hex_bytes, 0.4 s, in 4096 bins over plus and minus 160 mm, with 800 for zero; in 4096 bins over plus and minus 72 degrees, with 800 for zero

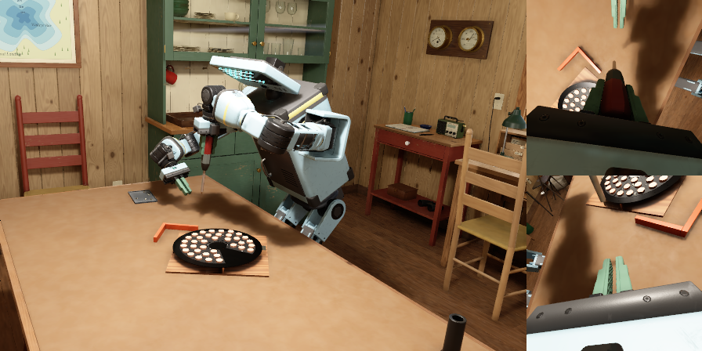R -267 623 1794, 61 56 -56, -74 14 -66, 7. L -180 427 1692, -11 99 10, 84 4 54, 32. Base. Camera 719, 2 29 96, 100 -6 0

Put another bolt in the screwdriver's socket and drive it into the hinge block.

4E792A4847495A695CEBB4FA51989C7EB7A56C0FFF800800800
